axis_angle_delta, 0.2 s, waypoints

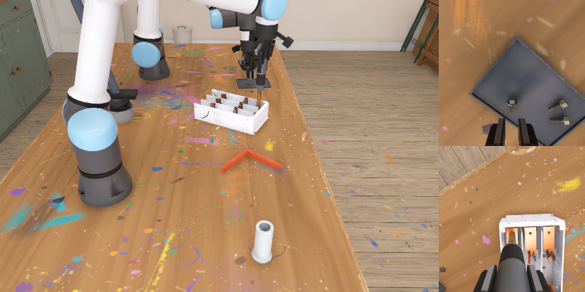R 532 -7 977, -2 1 -100, -50 -87 0, 32. L 516 291 825, 9 -9 -99, 70 71 0, 14. Camera 396 -1185 1437, -1 83 -56, 100 1 0

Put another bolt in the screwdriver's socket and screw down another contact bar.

right position: 0.0 0.0 -0.7; rotation: -0.49 -0.87 -0.06 0.9; gripper: 2.2
left position: 0.0 0.0 0.1
